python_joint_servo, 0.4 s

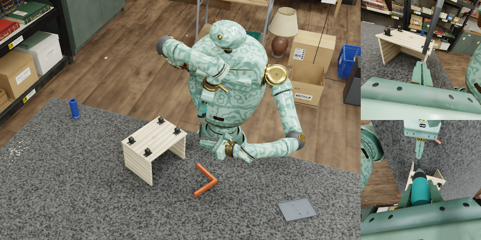R joints 144 1 -104 71 -103 131 -83, 489 -17 1135, 4 -24 -97, 99 17 0, 37. L joints 60 32 -49 97 139 -72 137, 492 5 946, -17 -96 -24, -98 17 0, 2. Torso joints 228. Base. Camera 1602 268 2087, -71 -24 -66, -33 94 2
right.servo_j([2.510, 0.022, -1.819, 1.244, -1.805, 2.286, -1.448])
right.gripper.move(0.037)
left.servo_j([1.049, 0.565, -0.851, 1.695, 2.422, -1.253, 2.398])
left.gripper.move(0.002)
torso.move(0.228)
base.move(0.000, 0.000, 0.000)

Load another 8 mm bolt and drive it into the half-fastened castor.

right.servo_j([2.508, 0.018, -1.821, 1.238, -1.805, 2.286, -1.453])
right.gripper.move(0.000)
left.gripper.move(0.000)
